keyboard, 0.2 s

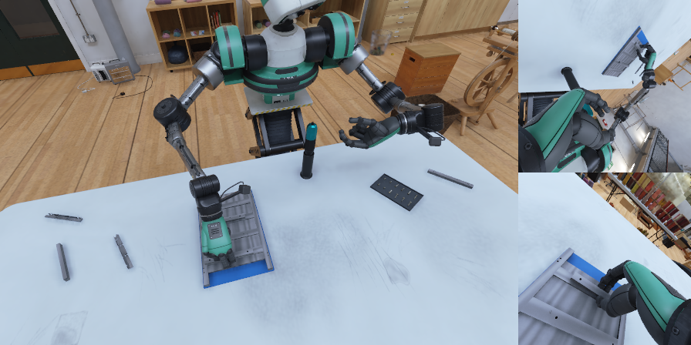R -122 666 327, 3 100 0, 23 -1 -97, 11, tips 16 34 124, 24 60 125, 7 60 125, -10 43 56, -22 42 51. L 231 413 575, -92 -37 9, 38 -93 1, 31, tips 15 -23 124, 24 -70 125, 6 -70 125, -10 -40 66, -21 -39 60. Base. Camera 694, -4 71 70, 100 5 0

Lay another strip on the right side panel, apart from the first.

R> a1 w2 x11
